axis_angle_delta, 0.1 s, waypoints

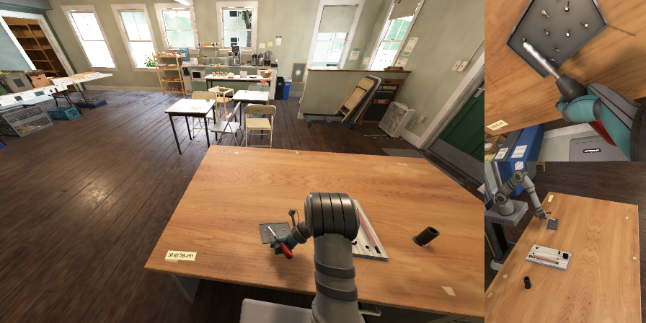R 350 103 70, -29 95 -13, -18 -19 -97, 0, tips 30 55 86, 16 30 62, 5 28 61. Base. Camera 26 170 733, 80 11 -59, 13 -99 0

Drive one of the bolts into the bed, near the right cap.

position: 0.1 -0.1 -0.3; rotation: -0.47 -0.72 0.51 0.4; thumb: -0.2 0.9 -0.7; index: 0.1 0.7 -2.1; middle: -0.1 1.0 -1.7
base: 0.0 0.1 0.0
